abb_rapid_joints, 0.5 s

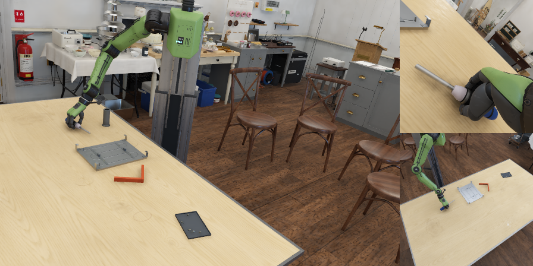R joints -36 46 76 -24 73, 207 -548 774, -7 -5 -100, 75 -66 -2, 17, tips 15 31 123, 22 62 123, 6 63 124, -10 43 56. Torso joints 850. Base. Camera 2087 -37 1657, -91 10 -40, 4 99 15
MoveAbsJ [-36.0,45.6,76.3,-23.7,72.7], vmax, fine, tool0;
g_MoveTo 17.3;
Set_thumb [15.0,30.6,122.5];
Set_index [22.4,62.2,123.3];
Set_middle [6.2,63.4,124.1];
Set_ring [-10.1,42.6,56.2];
Set_torso [850.3];
Set_base [0.0,0.0,0.0];

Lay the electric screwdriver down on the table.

MoveAbsJ [-35.8,45.6,76.1,-23.7,72.6], vmax, fine, tool0;
g_MoveTo 53.3;
Set_thumb [14.9,15.6,124.3];
Set_index [24.5,90.3,124.9];
Set_middle [6.2,76.7,124.7];
Set_ring [-10.0,40.0,65.9];
